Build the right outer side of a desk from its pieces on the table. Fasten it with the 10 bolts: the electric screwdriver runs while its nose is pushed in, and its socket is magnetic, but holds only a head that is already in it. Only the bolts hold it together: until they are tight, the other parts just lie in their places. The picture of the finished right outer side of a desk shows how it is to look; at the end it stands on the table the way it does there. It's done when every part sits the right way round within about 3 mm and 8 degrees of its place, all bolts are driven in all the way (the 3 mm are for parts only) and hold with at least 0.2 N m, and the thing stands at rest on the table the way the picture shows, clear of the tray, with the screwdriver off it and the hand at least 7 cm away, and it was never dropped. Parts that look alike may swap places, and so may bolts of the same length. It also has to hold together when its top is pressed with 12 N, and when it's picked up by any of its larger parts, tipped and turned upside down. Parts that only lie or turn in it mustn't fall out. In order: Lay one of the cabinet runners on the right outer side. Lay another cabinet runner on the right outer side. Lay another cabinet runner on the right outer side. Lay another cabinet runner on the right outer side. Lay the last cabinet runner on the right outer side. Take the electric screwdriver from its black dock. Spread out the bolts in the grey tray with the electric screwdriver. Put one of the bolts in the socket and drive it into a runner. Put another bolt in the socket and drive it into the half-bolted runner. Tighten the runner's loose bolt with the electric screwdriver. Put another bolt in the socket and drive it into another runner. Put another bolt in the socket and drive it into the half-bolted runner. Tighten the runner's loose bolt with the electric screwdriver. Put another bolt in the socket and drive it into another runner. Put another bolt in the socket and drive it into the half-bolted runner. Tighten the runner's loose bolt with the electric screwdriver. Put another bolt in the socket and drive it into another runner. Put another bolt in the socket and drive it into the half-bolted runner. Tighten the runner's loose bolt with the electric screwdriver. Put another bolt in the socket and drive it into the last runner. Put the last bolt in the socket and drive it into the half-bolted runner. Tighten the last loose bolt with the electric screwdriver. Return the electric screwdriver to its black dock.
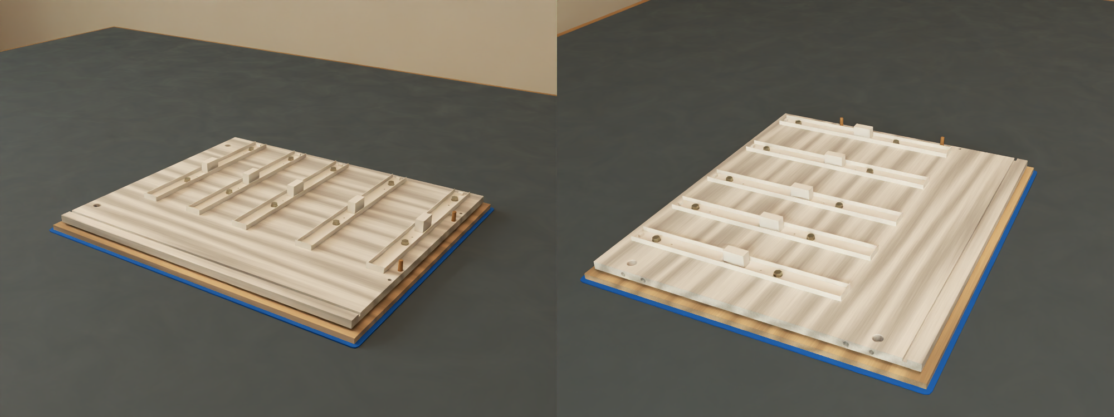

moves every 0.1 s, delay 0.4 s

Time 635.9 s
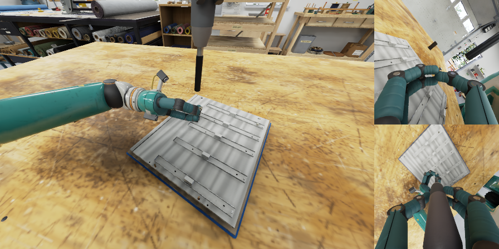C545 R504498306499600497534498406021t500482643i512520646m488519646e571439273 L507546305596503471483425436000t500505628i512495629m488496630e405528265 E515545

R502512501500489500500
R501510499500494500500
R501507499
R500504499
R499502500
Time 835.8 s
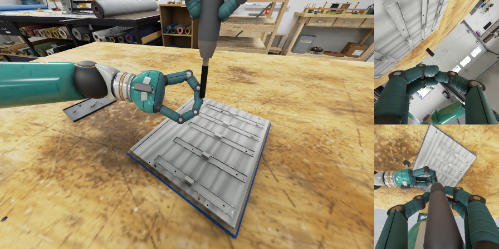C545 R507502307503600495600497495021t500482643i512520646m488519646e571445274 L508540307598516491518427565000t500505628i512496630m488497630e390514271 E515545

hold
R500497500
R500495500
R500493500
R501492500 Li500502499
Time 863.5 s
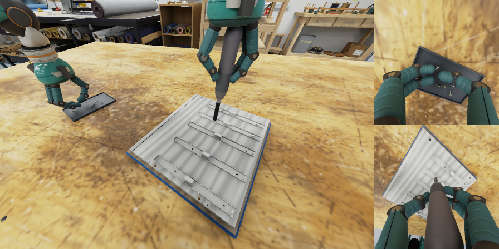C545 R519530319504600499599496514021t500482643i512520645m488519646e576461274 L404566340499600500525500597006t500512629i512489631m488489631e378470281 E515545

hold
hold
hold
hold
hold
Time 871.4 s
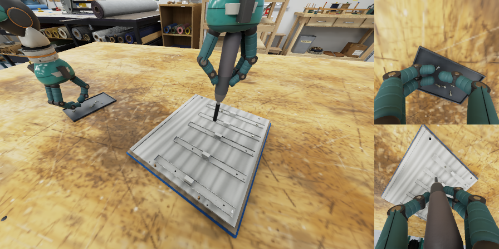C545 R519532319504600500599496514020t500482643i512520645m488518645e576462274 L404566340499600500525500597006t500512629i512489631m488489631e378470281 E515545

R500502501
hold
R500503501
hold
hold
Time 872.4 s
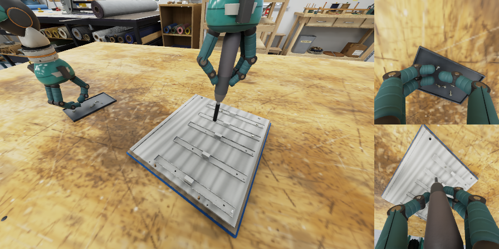C545 R519532319504600499599497514021t500482643i512520645m488519645e575462275 L404566340499600500525500597006t500512629i512489631m488489631e378470281 E515545

R501503501
hold
R501501500
R500500500
R500500500
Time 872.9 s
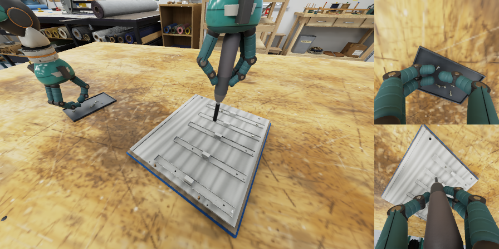C545 R519532319504600499599496514021t500482643i512520645m488519645e575462275 L404566340499600500525500597006t500512629i512489631m488489631e378470281 E515545

R500500499
hold
hold
hold
hold
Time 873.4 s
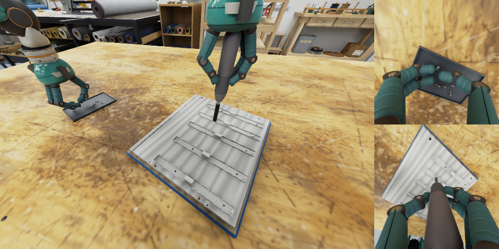C545 R519532319504600499599497514021t500482643i512520645m488519646e575462274 L404566340499600500525500597006t500512629i512489631m488489631e378470281 E515545

hold
hold
hold
hold
hold
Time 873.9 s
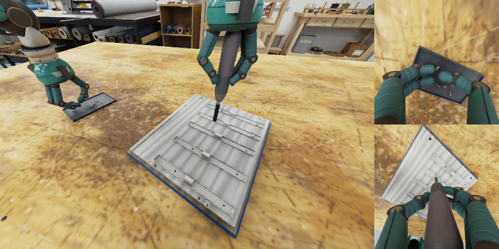C545 R519531319504600499599496514021t500482643i512520645m488519646e576462274 L404566340499600500525500597006t500512629i512489631m488489631e378470281 E515545

hold
hold
hold
hold
hold
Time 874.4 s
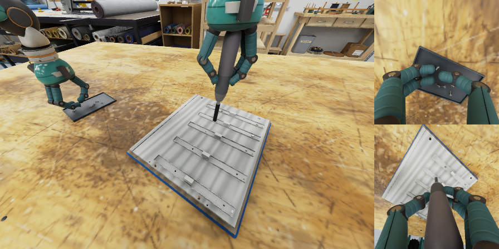C545 R519531319504600499599496514021t500482643i512520645m488519646e576462274 L404566340499600500525500597006t500512629i512489631m488489631e378470281 E515545

hold
hold
hold
hold
hold
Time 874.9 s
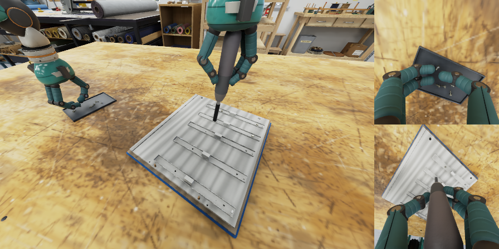C545 R519531319504600499599497514021t500482643i512520645m488519646e576462274 L404566340499600500525500597006t500512629i512489631m488489631e378470281 E515545

hold
hold
hold
hold
hold
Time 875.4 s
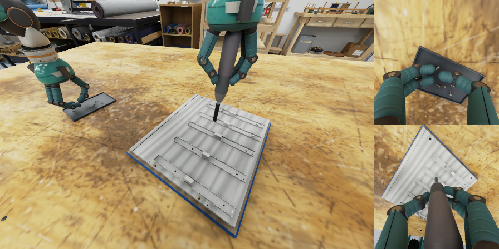C545 R519531319504600499599497514021t500482643i512520645m488519646e576462274 L404566340499600500525500597006t500512629i512489631m488489631e378470281 E515545

hold
hold
hold
hold
hold
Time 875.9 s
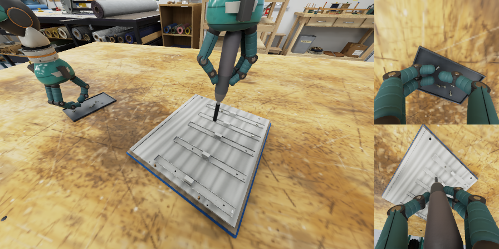C545 R519531319504600499599497514021t500482643i512520645m488519646e576462274 L404566340499600500525500597006t500512629i512489631m488489631e378470281 E515545

hold
hold
hold
hold
hold
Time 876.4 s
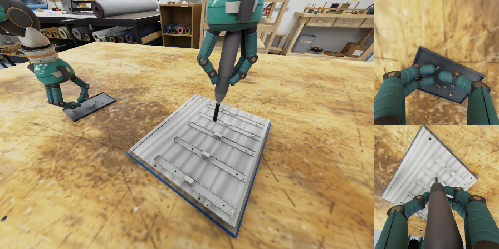C545 R519531319504600499599497514021t500482643i512520645m488519646e576462274 L404566340499600500525500597006t500512629i512489631m488489631e378470281 E515545

hold
hold
hold
hold
R500499500
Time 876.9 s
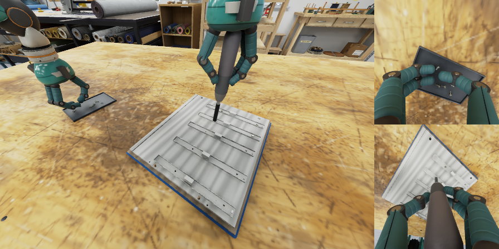C545 R519531319504600499599497514021t500482643i512520645m488519646e576462274 L404566340499600500525500597006t500512629i512489631m488489631e378470281 E515545

R500496500
R501490500
R502481499
R509481493
R518489486e521489491
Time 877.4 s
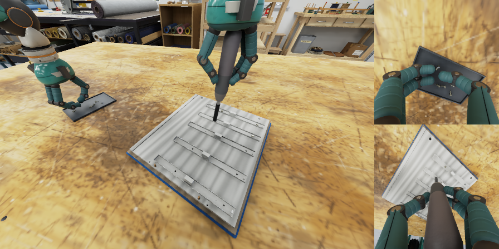C545 R519531319504600499599496514021t500482643i512520645m488519646e576462274 L404566340499600500525500597006t500512629i512489631m488489631e378470281 E515545

R528496480
R535499476
R537503475
R533503479
R524504484
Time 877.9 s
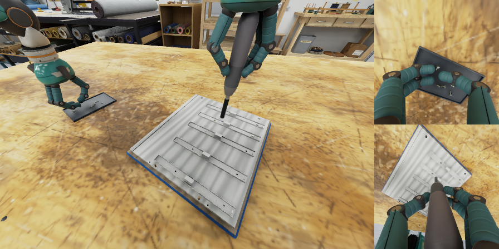C545 R525525315504600500599497514021t500482643i512520645m488519646e581458272 L404566341499600500525500597006t500512629i512489631m488489631e378470281 E515545

R514506490
R507506495
R503505499
R501504500
R500503500
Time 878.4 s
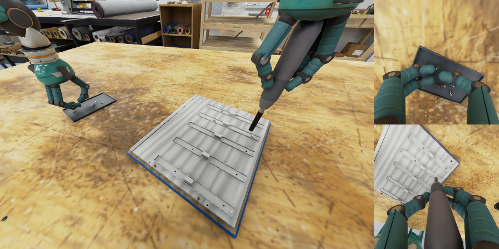C545 R541527304503600500599497514021t500482643i512520645m488519646e599457263 L404566340499600500525500597006t500512629i512489631m488489631e378470281 E515545

hold
hold
hold
hold
hold
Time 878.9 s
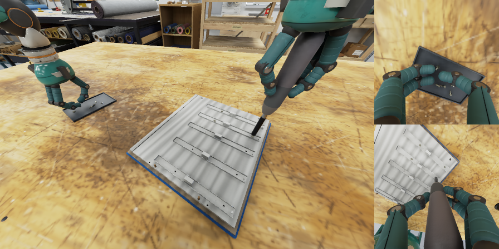C545 R542530304504600499599497514021t500482643i512520645m488519646e600458262 L404566340499600500525500597006t500512629i512489631m488489631e378470281 E515545

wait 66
R500500499
hold
R501501499
R500501499
R500501499
R499501500
hold
R500501500
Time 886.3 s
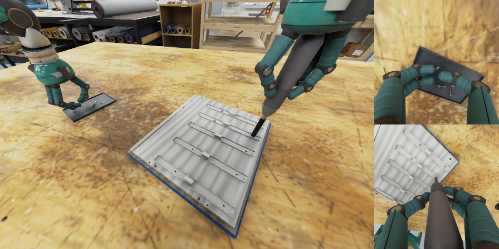C545 R543530303504600499599497514021t500482643i512520645m488519646e600458261 L404566340499600500525500597006t500512629i512489631m488489631e378470281 E515545

R500502499
R499504499
R499506499
R500507499
hold
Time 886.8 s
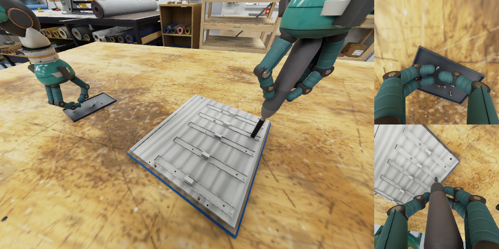C545 R542531303504600499599497514021t500482643i512520645m488519646e600459262 L404566340499600500525500597006t500512629i512489631m488489631e378470281 E515545

R500504500
hold
R500503501
R501503501
hold
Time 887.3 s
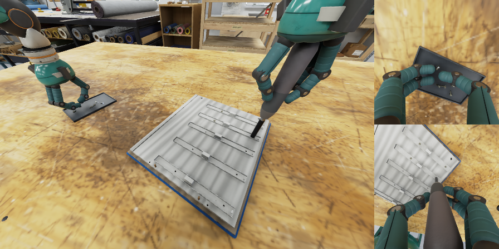C545 R542532303504600500599496514021t500482643i512520645m488519646e600460262 L404566340499600500525500597006t500512629i512489631m488489631e378470281 E515545

hold
hold
hold
hold
hold
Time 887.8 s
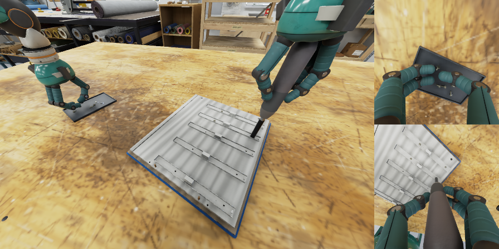C545 R542532304504600499599496514021t500482643i512520645m488519645e600460262 L404566340499600500525500597006t500512629i512489631m488489631e378470281 E515545

R501504500
hold
hold
hold
hold
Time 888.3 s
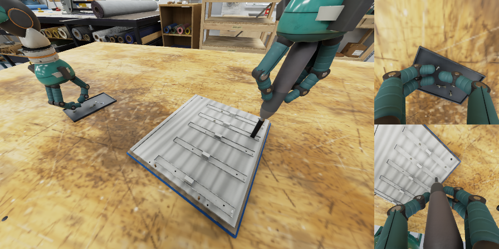C545 R542532304504600499599496514021t500482643i512520645m488519645e600460262 L404566340499600500525500597006t500512629i512489631m488489631e378470281 E515545

R501502500
R501501500
R501500499
R501500499
R501500499
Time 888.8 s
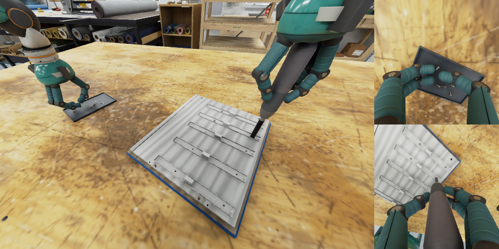C545 R542532304504600499599497514021t500482643i512520645m488519645e600460262 L404566340499600500525500597006t500512629i512489631m488489631e378470281 E515545

hold
Ri500478491
hold
R500501500
hold
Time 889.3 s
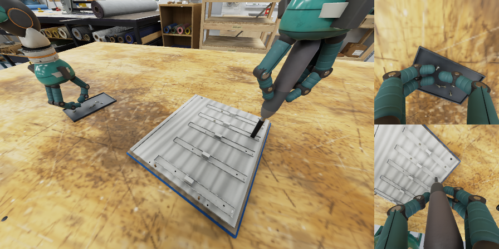C545 R542531303503600499599497514021t500481643i512520645m488519646e600459262 L404566340499600500525500597006t500512629i512489631m488489631e378470281 E515545

hold
hold
hold
hold
hold
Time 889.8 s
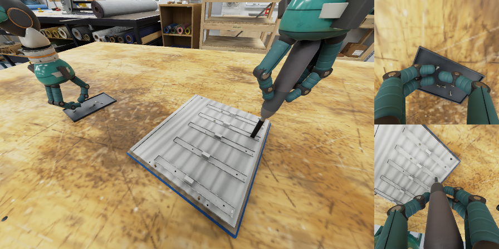C545 R542532304503600499599497514021t500481643i512520645m488519646e600459262 L404566340499600500525500597006t500512629i512489631m488489631e378470281 E515545

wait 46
R500499500 L500501500
R500496500 L501504500
R500488500 L501507500
R500476500 L501507499
R497468500500501500500 L501506499
R495465499500503500500 L501505499
R487464501500509500500 L500504500
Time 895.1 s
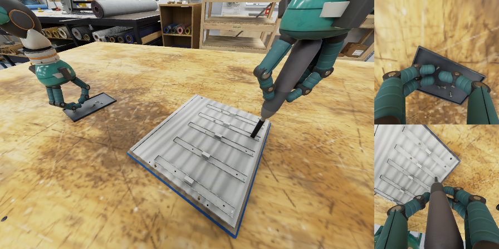C545 R542531303504600499599497514021t500481643i512521646m488519646e600459262 L404567340499600500525500597006t500512629i512489631m488489631e378470281 E515545

R477464502500518500500e483478509
R466468502499527500500
R457473501499534500500
R453478501500536500500 Lt500500501
R453480502500537500500
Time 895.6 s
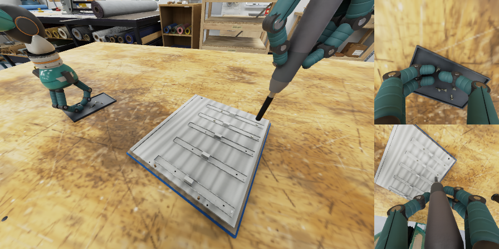C545 R538514303503600499600497504021t500481643i512521645m488519646e599451262 L404569340499600500525500597006t500512629i512489630m488489630e379472282 E515545

R456482502500536500500
R461485502500532500500 L500502500m500500501
R470489502500524500500 Lt500501501i500499501
R482493502500515500500 L500501499
R493496502500507500500 Lm500499501
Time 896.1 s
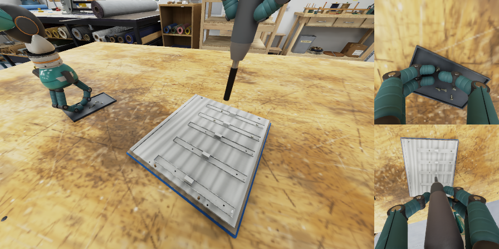C545 R516501304502600496583496444021t500481643i512521645m488519646e582442270 L404569340499600500525500597006t500512629i512489630m488489630e379472282 E515545

R498498501 Lt500501501
Lm500499501
hold
hold
hold
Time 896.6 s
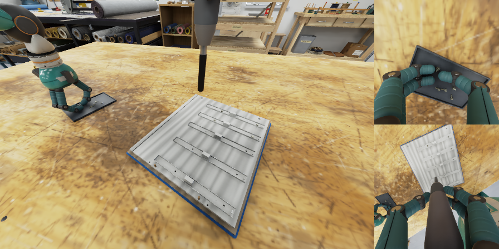C545 R504497305501600495561496421021t500481643i512521645m488519646e570438273 L404569340499600500525500597006t500512629i512489631m488489630e379472282 E515545

hold
Lm500498501
hold
hold
Lt500502501
hold
hold
hold
hold
Lt500501501
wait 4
L500500500
Lt500495500i500505500m500505500
L500500500
Lt500495500i500506500m500505500
Lt500496500i500504500m500504500
Lt500499499i500502499m500502499
Lt500497497i500503498m500504498
Lt500497497i500503498
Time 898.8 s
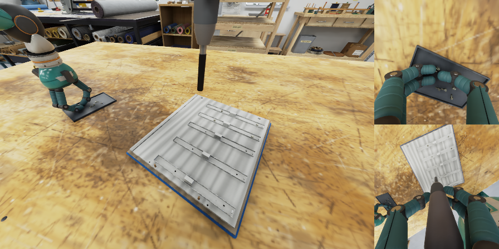C545 R504497305501600496562496421021t500481643i512521645m488519646e570438273 L404569340499600500525500597001t500509630i512492631m488492631e379472282 E515545

Lt500497499
Lt500498499
L500499499
Lt500498499
hold
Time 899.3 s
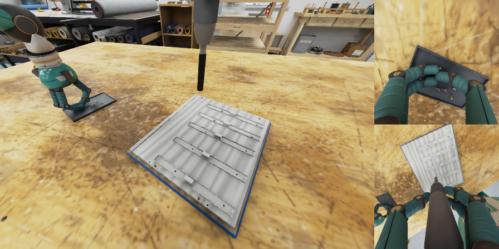C545 R504497305501600496562496421021t500481643i512521645m488519646e570438273 L404569340499600500525500597000t500506628i512496630m488496630e379472282 E515545

hold
L500499500
L500498500
L500497500
L500496500
L500495500
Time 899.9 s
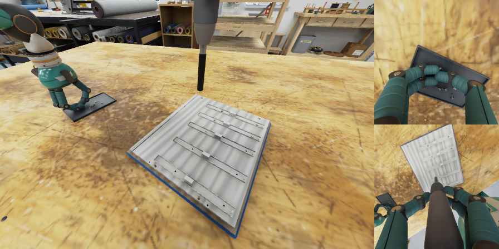C545 R504497305501600496562496421021t500481643i512521645m488519646e570438273 L404569340499600500525500597000t500506629i512496630m488496630e378471282 E515545

L500494500
Rt500524488 L499493500
L499494500
hold
hold
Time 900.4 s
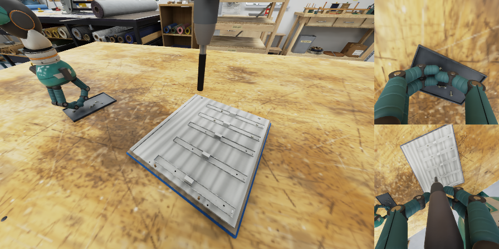C545 R504497305501600496562496421021t500481643i512521645m488519646e570438273 L404567340499600500525500597000t500506629i512496630m488496630e378470281 E515545

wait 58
L500498500
L501496500
L502492499500500499500
L502489498500502498500
R500499500 L506489497499506496500
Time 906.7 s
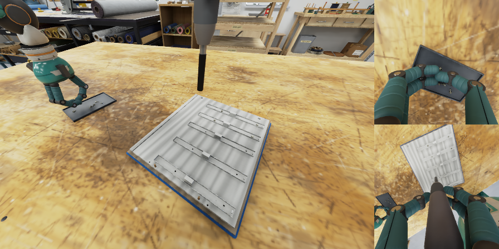C545 R504497305501600496562496421021t500482643i512521646m488519646e570438273 L404565340499600500525500597000t500506629i512496630m488496630e377469281 E515545

L514493495498510493500
L521495493498514491500
L525495492498517489500
L526496491499518488500
L527497491499518487500
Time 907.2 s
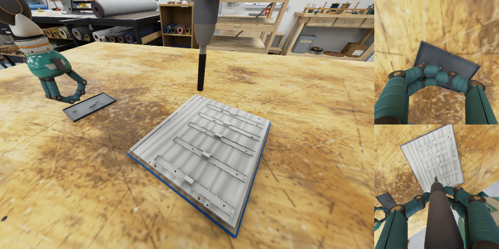C545 R504497305501600496562496421021t500482643i512521646m488519646e570438273 L407560339504600499531500595000t500506629i512496630m488496630e376467280 E515545

L527497491500517487500
L526497491501517487500
L525497490502517487500
L526496491503517486500
L526496491503517486500
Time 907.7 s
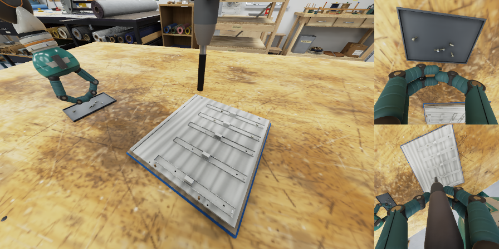C545 R504497305501600496562496421021t500482643i512521646m488519646e570438273 L421558335524597493558492581000t500506629i512496630m488496630e376468279 E515545

L526495490504516486500e501506500
L526496490504516485500
L526497490505515485500
L525499491506515485500
L525498491507515485500
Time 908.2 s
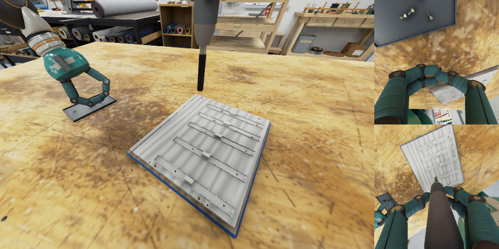C545 R504497305501600496562496421021t500482643i512521646m488519646e570438273 L435556330543589487576472559000t500506629i512496630m488496630e376472279 E515545

L526498491507514485500
L526498490508513485500
L526497490509513485500
L526497490509512484500
L525497490509511484500
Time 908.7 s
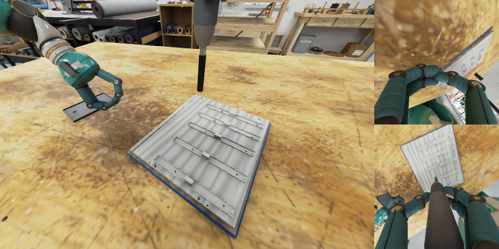C545 R504497305501600495562496421021t500482643i512521646m488519646e570439273 L449554325562576481578446532000t500506629i512496630m488496630e376478278 E515545

L525497490510511484500
L526496491510511484500
L526496491511510484500
L526496491511509483500
L525496490511508483500
